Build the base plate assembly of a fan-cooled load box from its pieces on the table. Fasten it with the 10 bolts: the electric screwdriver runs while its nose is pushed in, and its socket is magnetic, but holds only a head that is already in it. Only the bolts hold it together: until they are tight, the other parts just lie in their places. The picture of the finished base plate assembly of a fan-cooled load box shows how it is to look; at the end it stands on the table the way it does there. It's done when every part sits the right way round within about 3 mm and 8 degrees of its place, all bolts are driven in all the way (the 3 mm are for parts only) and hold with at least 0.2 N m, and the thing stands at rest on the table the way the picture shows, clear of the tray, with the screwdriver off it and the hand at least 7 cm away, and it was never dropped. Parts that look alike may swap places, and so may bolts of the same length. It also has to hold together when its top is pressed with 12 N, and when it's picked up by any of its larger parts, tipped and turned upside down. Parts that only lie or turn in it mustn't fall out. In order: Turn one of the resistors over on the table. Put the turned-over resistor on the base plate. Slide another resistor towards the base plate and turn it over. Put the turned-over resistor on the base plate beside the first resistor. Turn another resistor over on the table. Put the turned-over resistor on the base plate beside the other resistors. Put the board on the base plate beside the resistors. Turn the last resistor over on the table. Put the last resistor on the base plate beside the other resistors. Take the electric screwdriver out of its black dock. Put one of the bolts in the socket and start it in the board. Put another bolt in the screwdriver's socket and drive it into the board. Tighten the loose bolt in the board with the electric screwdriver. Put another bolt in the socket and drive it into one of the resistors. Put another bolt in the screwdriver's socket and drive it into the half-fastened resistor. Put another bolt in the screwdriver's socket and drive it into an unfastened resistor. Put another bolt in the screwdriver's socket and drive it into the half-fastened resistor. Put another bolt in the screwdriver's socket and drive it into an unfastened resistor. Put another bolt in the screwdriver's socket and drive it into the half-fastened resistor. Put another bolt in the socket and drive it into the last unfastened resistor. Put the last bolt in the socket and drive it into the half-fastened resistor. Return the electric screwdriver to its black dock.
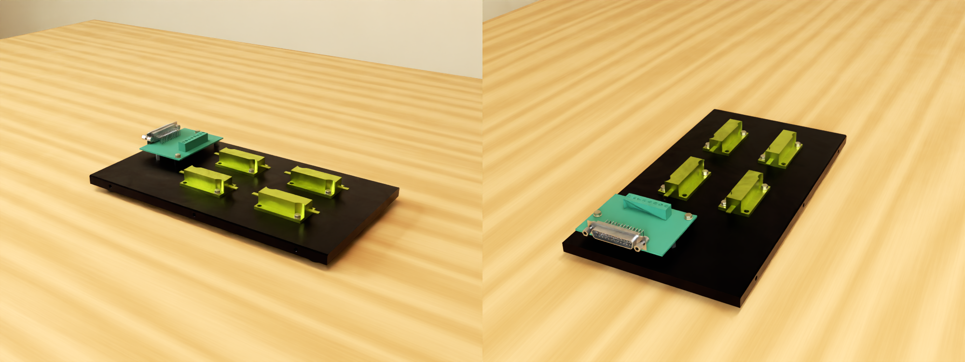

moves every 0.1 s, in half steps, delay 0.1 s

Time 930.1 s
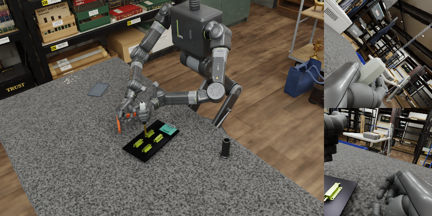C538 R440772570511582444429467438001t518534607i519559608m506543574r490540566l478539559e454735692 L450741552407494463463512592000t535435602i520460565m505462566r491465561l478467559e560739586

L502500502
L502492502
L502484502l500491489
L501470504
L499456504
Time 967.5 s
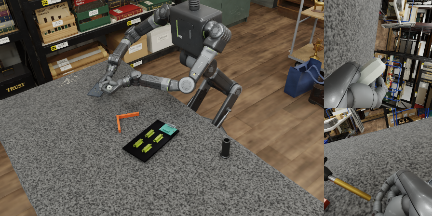C538 R404772645530565431406507466000t518540606i519551608m507545563r490543556l478542551e439730761 L402734612410457499528441576000t535435602i521460565m505462565r490465561l478467558e525746616

Lm500492494
R504494497
R505492493 Ll500492490
R507492491
R507494491 Li500492492
R505494493
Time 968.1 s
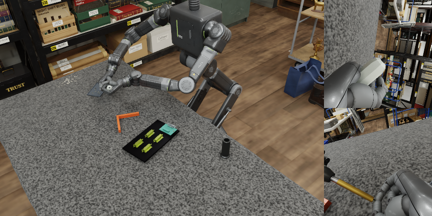C538 R405771644530565431406507466000t518540606i519551608m507545563r490543556l478542551e439731760 L402734612410457499528441576000t535435602i521460565m506462565r490465561l478467558e525746616

R503494495 Ll499492491
R505492493e497496496 L502496502l500492491
R507490491 Lm499492495l499492491
R508488488
R508488488
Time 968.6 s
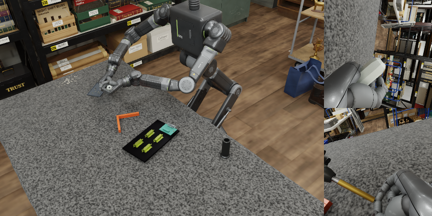C538 R405771643530566431406507466000t518540606i519551608m507545563r490543556l478542551e439731759 L402734612410457499528441576000t535435602i520460565m505462565r490465561l478467558e525745616

R508488488 Lm500491494
R507488491
Lm500492495l500492490
R507490493t504514491
hold
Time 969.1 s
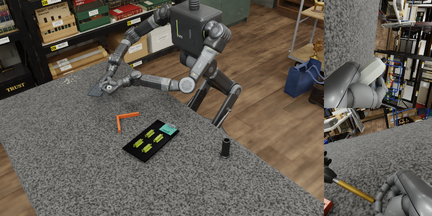C538 R405770642530566431406507466000t518540606i519551608m507545563r490543556l478542551e439731759 L402734612409458500527441576000t535435602i520460565m505462565r490465561l478467558e526745615

Li500492493
R504494497i503489493
R502496500
R502496502
R502498502
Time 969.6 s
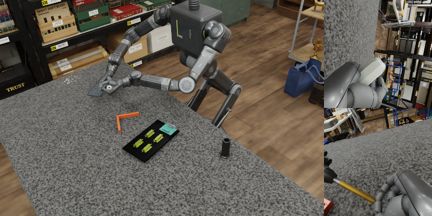C538 R405770643530566431406507466000t518540606i519551608m507545563r490543556l478542551e439731759 L402734612410457500528441576000t535435602i520460565m505462565r490465561l478467558e525745616

R502496502 Li501493492
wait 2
R504496499
Lr499492495
Rt504514490
Ri502489493
hold
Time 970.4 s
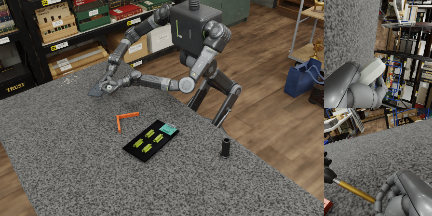C538 R405770643530566431406507466000t518540606i519551607m507545563r490543556l478542551e439730760 L402734612410457499528441576000t535435602i520460565m505462565r491465561l478467558e525745616

Ll500491490
Ri502489493
hold
Rt503511492i501492495 Lr499492494
Rt503509494i501494497
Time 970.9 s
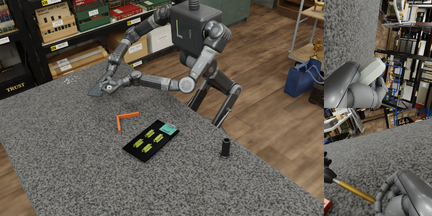C538 R405770643530566431406507466000t518540606i519551607m507545563r490543556l478542551e439730760 L402734612410457499528441576000t535435602i520460565m505462565r491465561l478467558e525745616

Rt503507495i500496498
Rt502506496 Ll500492490
Rt502505497i500498499
R502498500t502504497
R503502504r500500501l501500501
R501504506t501503498m500500501r500499502l501499501
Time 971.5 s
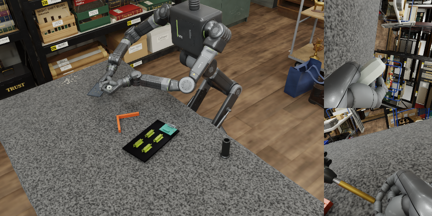C538 R405770643530565431406507466000t518540606i519551608m507545563r490543556l478542551e439730760 L402734612410457499528441576000t535435602i520460565m505462565r491465561l478467558e525745616

R499506508i500499499m500500502l501499502
R500508510m500500503r500499502 Lm499491494
R500510512t500503498l500500502
R500506510 Lm500492495
R499502508t499501499i500498499m500499501r500500501
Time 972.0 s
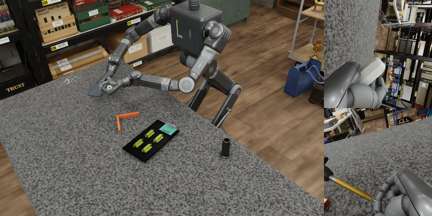C538 R405772646530565431406507466000t519540606i519552607m507545566r490542558l478541553e439730761 L402734613410457499528441576000t535435602i520460565m505462565r491465561l478467558e525745617

R501500504t499501500m500499501l501499501
R502496500r500500501
R504496497m500500501
hold
hold
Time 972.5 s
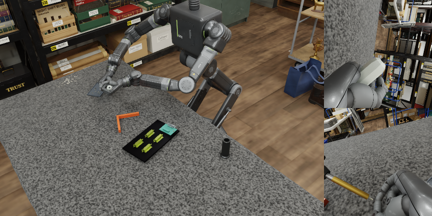C538 R404773646530565431406507466000t518540606i519551607m507544567r490542560l479540555e439730762 L402734613410457499528441576000t535435602i520460565m506462565r491465561l478467558e525745617

hold
hold
hold
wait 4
Lm499492495l499492490
hold
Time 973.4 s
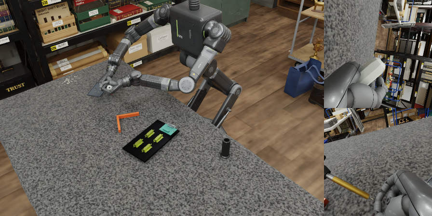C538 R404773646530565431406507466000t518540606i519551607m507544567r490542560l479540555e439730762 L402734613410457499528441576000t535435602i520460565m506462565r491465561l478467558e525745617

Rr500500501 Lm499491494
Ll500492491
Li500492493m500492495
hold
hold
hold
Ll500492490
hold
hold
Li501493493
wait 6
Lr498492495
hold
Li501493492
hold
hold
Lm500491494r499492494
hold
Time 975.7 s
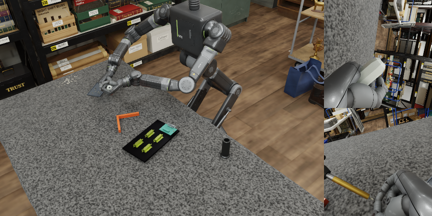C538 R404773646530565431406507466000t518540606i519551607m507544567r490542561l479540555e439730762 L402734613410457499528441576000t535435602i521460565m505462565r490465561l478467558e525745617

Lm500492495
hold
Li500492493
Lm500491494
Lr499492495
Lm500492495
hold
Lr500492494
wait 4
Lm499492495
Lr498492495
hold
hold
hold
Ri500499500m500500501 Lr499492494
Rt500499500i500502500m500500502r500499501l500500502 Ll501491490
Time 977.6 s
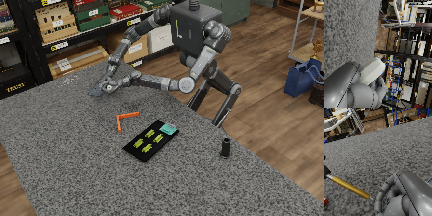C538 R404773646530565431406507466000t518540606i519551607m507544567r490542561l479540555e439730762 L402734613410457499528441576000t535435602i520460565m505462565r490465561l478467558e525745617

Rt500496501i499506501m500499504r500500502
Rt500495501i499508501m500498504r499501503
Rm499499504r499500503l500500502 Li501493492l501493491
Rr500500502 Lm500492495
Rt500499500l500500502
